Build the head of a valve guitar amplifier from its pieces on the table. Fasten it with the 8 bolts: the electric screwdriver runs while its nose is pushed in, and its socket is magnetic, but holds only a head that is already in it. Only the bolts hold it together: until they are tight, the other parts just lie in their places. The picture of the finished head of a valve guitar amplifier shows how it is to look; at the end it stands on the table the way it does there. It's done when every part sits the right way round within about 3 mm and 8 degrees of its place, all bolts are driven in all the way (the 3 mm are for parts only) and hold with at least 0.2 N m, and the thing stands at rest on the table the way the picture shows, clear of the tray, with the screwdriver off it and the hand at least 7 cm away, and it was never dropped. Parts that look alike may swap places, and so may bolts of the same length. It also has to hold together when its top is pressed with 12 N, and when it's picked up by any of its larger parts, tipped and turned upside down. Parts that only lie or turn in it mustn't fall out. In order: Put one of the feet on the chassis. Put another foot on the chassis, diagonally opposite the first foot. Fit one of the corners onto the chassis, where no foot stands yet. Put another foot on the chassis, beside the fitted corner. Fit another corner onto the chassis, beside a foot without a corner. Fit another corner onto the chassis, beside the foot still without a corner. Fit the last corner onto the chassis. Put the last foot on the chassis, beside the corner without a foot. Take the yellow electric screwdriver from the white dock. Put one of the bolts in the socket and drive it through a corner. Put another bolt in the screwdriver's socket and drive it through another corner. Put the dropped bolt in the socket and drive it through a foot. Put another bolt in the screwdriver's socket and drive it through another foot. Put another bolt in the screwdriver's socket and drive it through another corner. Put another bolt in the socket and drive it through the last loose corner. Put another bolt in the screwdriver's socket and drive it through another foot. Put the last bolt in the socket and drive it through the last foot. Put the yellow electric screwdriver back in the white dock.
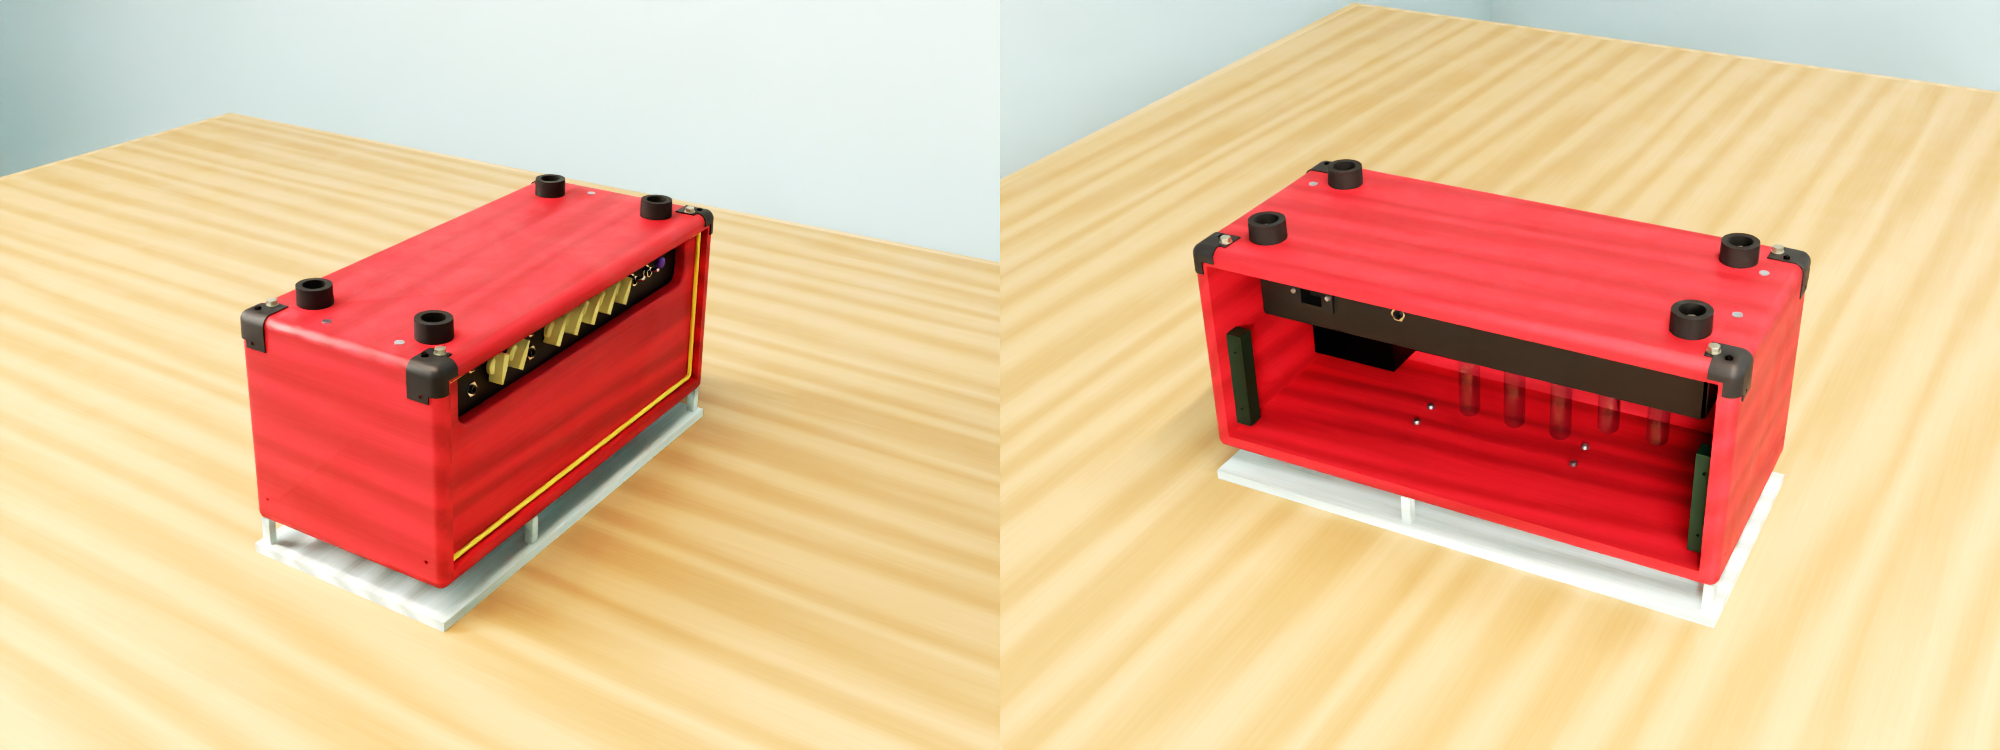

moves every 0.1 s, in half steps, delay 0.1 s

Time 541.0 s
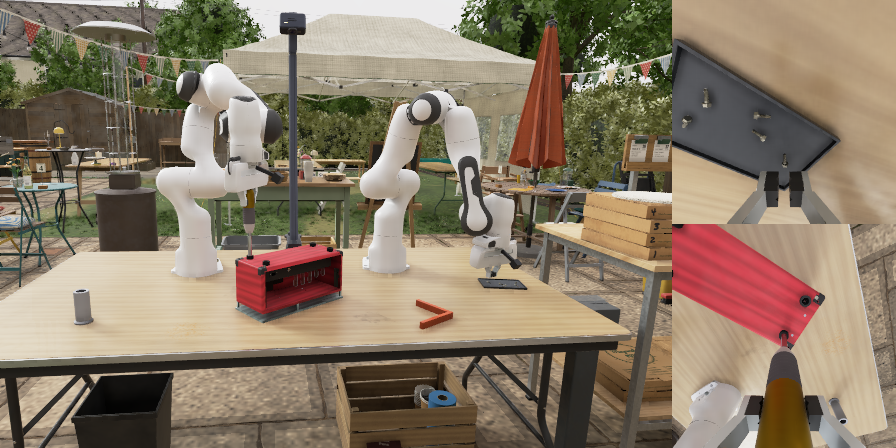C511 R437551575502600500474501403034e384467677 L639622645497600504413499450009e580477657

R500510502
R500512502
hold
R500500500500500500500
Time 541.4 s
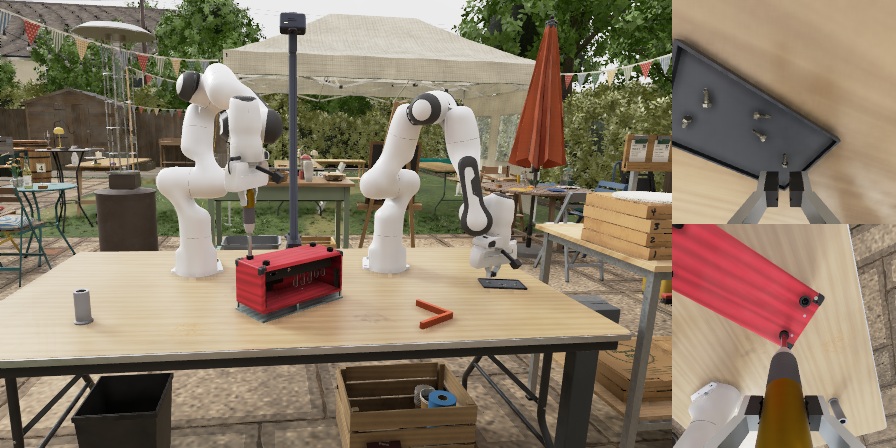C511 R437551575502600500474500403034e384467678 L639622645497600504413499450009e580477657

R500502500
hold
hold
hold
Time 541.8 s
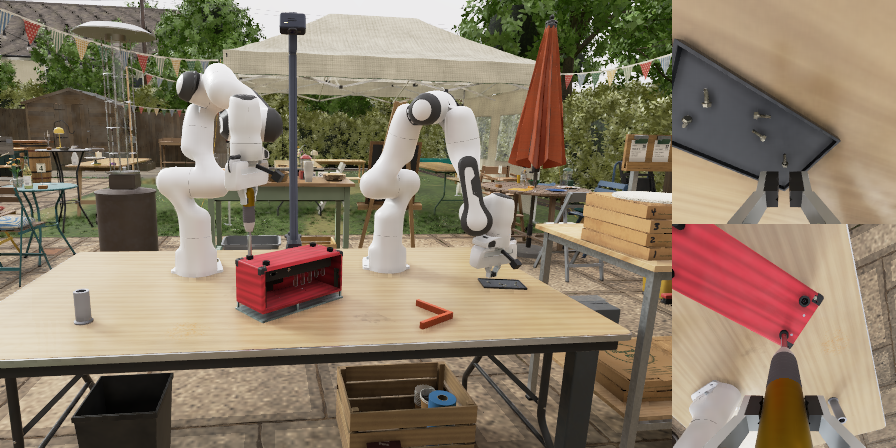C511 R437550575502600500474500403034e383467678 L639622645497600504413499450009e580477657

R500504500
hold
R500508502
hold
